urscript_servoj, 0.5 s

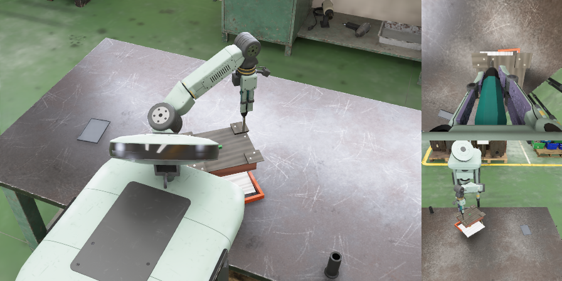R joints -41 113 69 73 73 116 12, 762 11 342, 0 0 -100, -79 -62 0, 27. Torso joints 615. Base. Camera -529 -409 1448, 67 29 -69, 39 -92 -1
servoj([-0.7202, 1.9639, 1.2000, 1.2747, 1.2687, 2.0167, 0.2065])
rq_move(198)
set_torso([0.615])
set_base([0.000, 0.000, 0.0000])

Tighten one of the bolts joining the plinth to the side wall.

servoj([-0.7238, 1.9467, 1.1918, 1.2891, 1.2811, 2.0175, 0.9216])
rq_move(255)
